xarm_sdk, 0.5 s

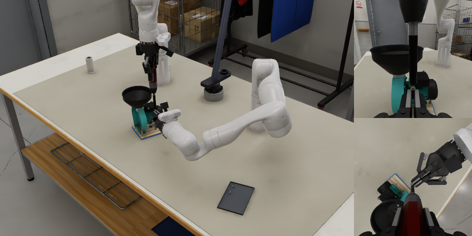R 460 80 338, 0 1 -100, 87 50 1, 30. L 468 101 157, -34 -93 -12, -94 34 0, 2. Camera 1416 1238 1095, -57 -61 -54, -71 70 -4
right.set_servo_cartesian([460.0, 79.6, 338.2, 179.6, -0.3, 120.1])
right.set_gripper_position(298)
left.set_servo_cartesian([467.6, 101.1, 157.1, 179.4, -83.0, -109.4])
left.set_gripper_position(20)

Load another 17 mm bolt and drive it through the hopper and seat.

right.set_servo_cartesian([459.9, 79.7, 339.1, 179.6, -0.3, 113.1])
right.set_gripper_position(191)
left.set_servo_cartesian([467.6, 101.1, 164.6, 179.4, -83.1, -109.4])
left.set_gripper_position(0)
